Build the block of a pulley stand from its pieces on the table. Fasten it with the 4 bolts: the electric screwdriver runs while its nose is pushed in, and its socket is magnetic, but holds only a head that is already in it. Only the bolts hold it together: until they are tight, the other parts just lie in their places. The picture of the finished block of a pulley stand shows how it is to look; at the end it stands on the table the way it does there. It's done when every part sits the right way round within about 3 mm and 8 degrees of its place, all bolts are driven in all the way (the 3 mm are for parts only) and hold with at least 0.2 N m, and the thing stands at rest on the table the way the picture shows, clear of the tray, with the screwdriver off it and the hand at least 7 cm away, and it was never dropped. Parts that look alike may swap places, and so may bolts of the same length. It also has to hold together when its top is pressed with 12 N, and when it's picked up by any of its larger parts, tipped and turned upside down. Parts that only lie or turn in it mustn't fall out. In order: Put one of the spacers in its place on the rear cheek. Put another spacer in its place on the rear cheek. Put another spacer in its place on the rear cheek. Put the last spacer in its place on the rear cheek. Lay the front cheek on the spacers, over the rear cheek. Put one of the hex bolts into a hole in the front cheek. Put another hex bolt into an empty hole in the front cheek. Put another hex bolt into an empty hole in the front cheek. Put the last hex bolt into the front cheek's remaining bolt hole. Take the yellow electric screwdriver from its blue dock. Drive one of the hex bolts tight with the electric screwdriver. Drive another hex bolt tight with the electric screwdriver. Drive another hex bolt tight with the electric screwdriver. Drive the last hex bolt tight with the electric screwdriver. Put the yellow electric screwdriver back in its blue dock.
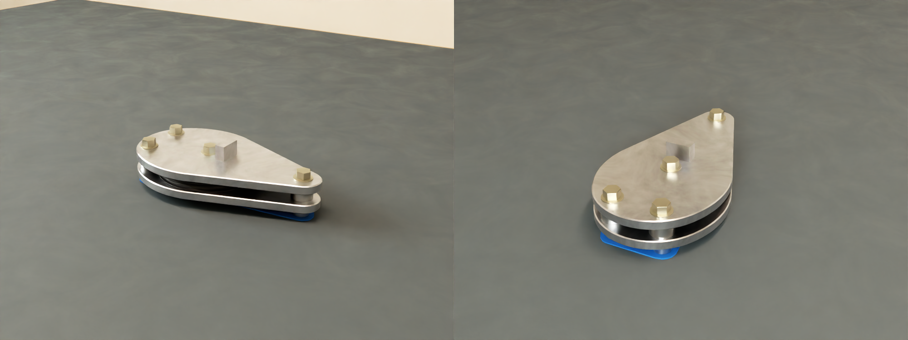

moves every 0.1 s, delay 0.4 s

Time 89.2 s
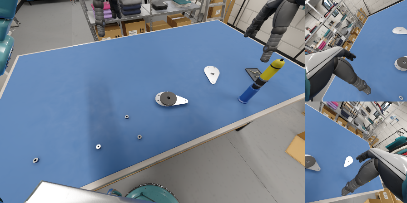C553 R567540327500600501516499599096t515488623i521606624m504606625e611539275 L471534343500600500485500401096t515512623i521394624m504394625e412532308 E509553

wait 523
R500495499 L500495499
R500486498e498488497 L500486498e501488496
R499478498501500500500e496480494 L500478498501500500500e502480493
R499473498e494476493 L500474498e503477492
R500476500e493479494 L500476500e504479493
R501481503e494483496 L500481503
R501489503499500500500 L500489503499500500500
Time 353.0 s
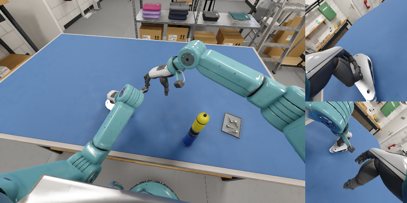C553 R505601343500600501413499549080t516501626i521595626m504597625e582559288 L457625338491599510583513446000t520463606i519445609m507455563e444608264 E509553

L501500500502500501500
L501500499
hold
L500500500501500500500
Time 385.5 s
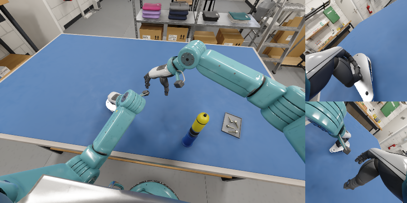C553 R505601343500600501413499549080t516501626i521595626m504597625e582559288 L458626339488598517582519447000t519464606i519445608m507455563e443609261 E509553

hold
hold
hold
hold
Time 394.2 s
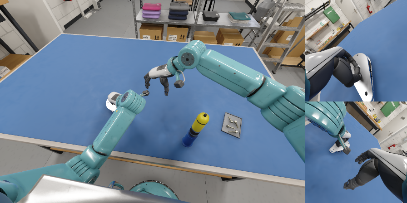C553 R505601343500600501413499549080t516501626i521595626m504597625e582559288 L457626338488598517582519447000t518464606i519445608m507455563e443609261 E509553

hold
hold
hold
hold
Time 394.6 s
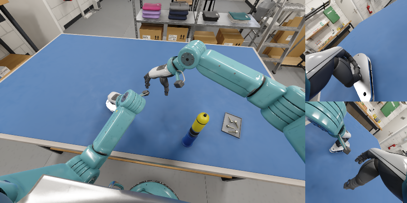C553 R505601343500600501413499549080t516501626i521595626m504597625e582559288 L458626339488598517582519447000t518464606i519445608m507455563e443609261 E509553

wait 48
L500500500500501500500
hold
L500500500500501500500
L500500500500502500500
hold
L500500500500502500500
hold
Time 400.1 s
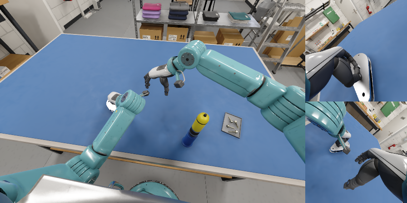C553 R505601343500600501413499549080t516501626i521595626m504597625e582559288 L458626339488598518582519446000t517464606i519445608m507455563e443609261 E509553

L500500500500501500500
hold
hold
hold
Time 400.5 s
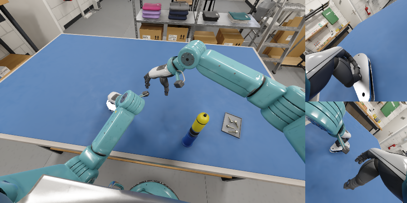C553 R505601343500600501413499549080t516501626i521595626m504597625e582559288 L458626339489598518581519444000t517464606i519445608m507455563e442609260 E509553

hold
hold
hold
hold
hold
hold
hold
hold
hold
hold
hold
hold
hold
hold
hold
hold
hold
hold
hold
hold
hold
hold
hold
hold
hold
hold
hold
hold
hold
hold
hold
hold
hold
hold
hold
hold
hold
hold
hold
hold
hold
hold
hold
hold
hold
hold
hold
hold
hold
hold
hold
hold
hold
hold
Li501507496
L500500500
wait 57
L500501500
L501501500501499500500
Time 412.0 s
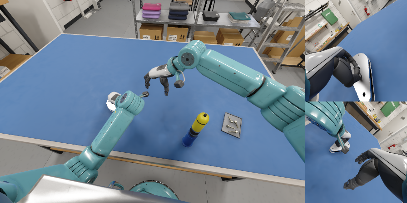C553 R505601343500600501413499549080t516501626i521595626m504597625e582559288 L458626339489598518580519444000t517464606i519445609m507455563e441609260 E509553

L501501500501499499500
hold
hold
hold
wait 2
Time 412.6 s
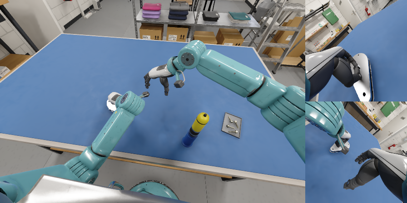C553 R505601343500600501413499549080t516501626i521595626m504597625e582559288 L458627339489598519581520445000t517463606i519445609m507455563e442609260 E509553

hold
Lt502492495
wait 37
Lt502492496
hold
hold
L500501500500499500500t501494497i501506497
Lt500498499i500502499
Lt500501500i500499500
Lt500502500
Lt500503500i500498500
Lt500505501i499494500m500501502
Lt500507501i499492500m500501506
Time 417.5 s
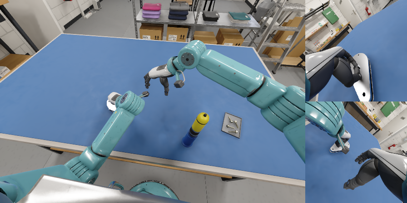C553 R505601343500600501413499549080t516501626i521595626m504597625e582559288 L458627339489598519581519445000t517463605i519445609m507455563e442609260 E509553

Lt500507501i499494499
Lt500506501m500500506
Lm500500506
Lt500504501
L500500500t500500501
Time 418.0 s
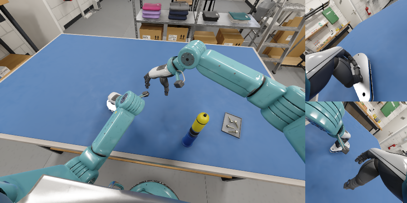C553 R505601343500600501413499549080t516501626i521595626m504597625e582559288 L458627339489598519581519445005t517468606i518439609m507456565e442609260 E509553

L500497500t500497500
L499490501t500496499e497498505
L499484501t500498500
L499484500m500500501
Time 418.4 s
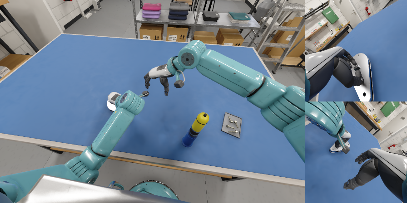C553 R505601343500600501413499549080t516501626i521595626m504597625e582559288 L458626339490598519581519445012t517473606i518436608m507457573e442609260 E509553

L500488499
L500493499
L500497500
hold
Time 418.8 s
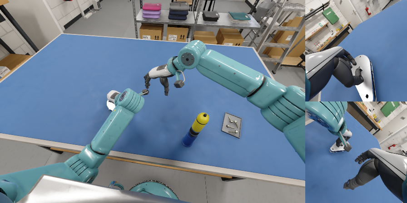C553 R505601343500600501413499549080t516501626i521595626m504597625e582559288 L458623339490598519581519445009t517470606i518436608m507456574e442608262 E509553

hold
hold
hold
hold
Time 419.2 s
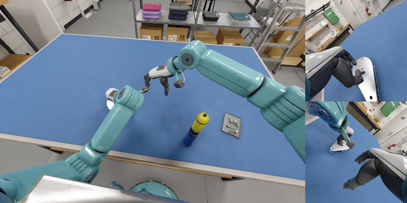C553 R505601343500600501413499549080t516501626i521595626m504597625e582559288 L458620339489598519581519445009t517470607i518436608m507456574e442608263 E509553

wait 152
R501500500 B500501500
R503500500 B500502500
R504500500 B500504500
R506500499 B500506500
R508500499 B500508500
R509500499 B500509500
R511500499 B500511500
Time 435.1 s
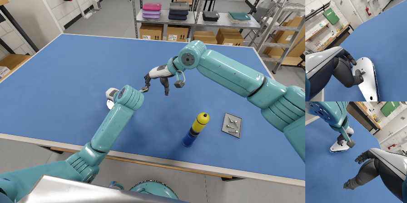C553 R505601344500600501413499549080t516501626i521595626m504597625e582559288 L457620339489598519581519445009t517470607i518436608m507456574e442608263 E509553

R513500498 B500512500
R513500498 B499513500
R514500498 B499514500
R516500497e513497495 B500515500
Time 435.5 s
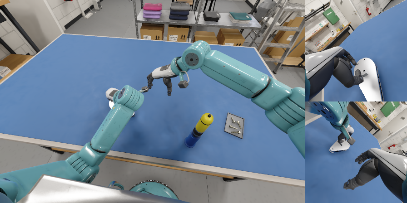C554 R504600340500600501412499548080t516501626i521595626m504597625e581559285 L453619335489598519582519446009t517470607i518436608m507456574e439607259 E509553

R516501497 B500515500
R516501498 B500516500
R516500498 B500516500
R516499498 B500516500
